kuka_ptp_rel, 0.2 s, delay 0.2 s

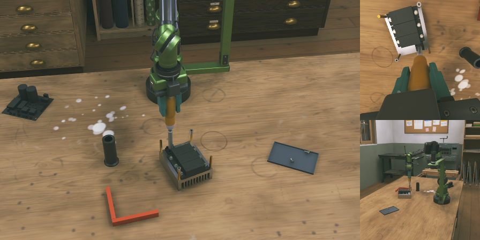R joints 4 6 -2 103 -22 82 -45, 365 -34 224, 1 1 -100, 26 -97 -1, 34. Camera 1372 -139 1070, -74 10 -66, 13 99 0

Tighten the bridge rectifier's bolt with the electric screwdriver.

GRIP(0.0)
